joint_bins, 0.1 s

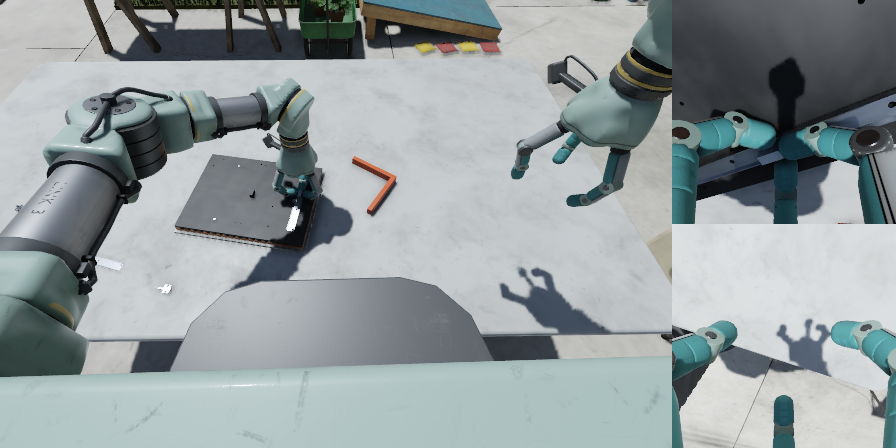R joints 121 68 -111 122 -112 110 -65, 383 -345 1028, -1 0 -100, -16 -99 0, 79, tips 0 -48 146, 41 24 146, -41 24 146. L joints 79 13 -102 67 -117 92 16, 546 71 784, -12 1 -99, 98 -18 -12, 10, tips 0 5 131, 15 -7 133, -16 -7 133. Torso joints 356. Base. Head -2 59. Camera 95 -4 1375, 52 -1 -86, -3 -100 0

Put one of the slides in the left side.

128 128 128 128 128 128 128 143 128 128 128 128 128 128 128 128 128 128 128 128 128 128 128 128 0 128 128 128 128 128 128 128 128 128 128 128 128 128 128 128
